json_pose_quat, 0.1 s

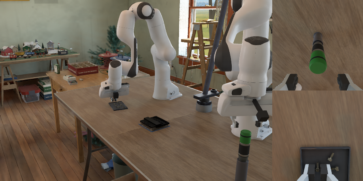R 430 -416 36, -7 -30 -95, -97 23 0, 8. L 452 630 254, 0 0 -100, 87 -50 0, 64. Camera 1202 1146 635, -50 -82 -30, -85 52 -2
{"right": {"position": [0.430, -0.416, 0.036], "rotation": [0.124, 0.613, -0.774, 0.097], "gripper": 0.008}, "left": {"position": [0.452, 0.630, 0.254], "rotation": [0.001, -0.866, -0.499, 0.001], "gripper": 0.064}}

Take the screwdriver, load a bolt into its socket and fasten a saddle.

{"right": {"gripper": 0.009}, "left": {"position": [0.452, 0.630, 0.252]}}
